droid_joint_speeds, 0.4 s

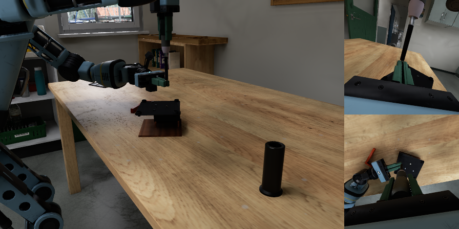R joints 121 43 -80 97 -83 103 55, 513 -228 303, 0 0 -100, 0 -100 0, 35. L joints 66 -1 -59 66 -57 33 -88, 511 -218 145, 8 -100 -1, -100 -8 0, 3. Torso joints 429. Base. Camera 50 -1098 356, 46 83 -31, 87 -49 -2

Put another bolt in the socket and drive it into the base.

[0.00, 0.00, 0.00, 0.00, 0.00, 0.00, 0.00, 1.00, 0.03, 0.01, -0.01, 0.02, 0.00, -0.01, 0.04, 0.95, 0.000, 0.000, 0.000, 0.000]
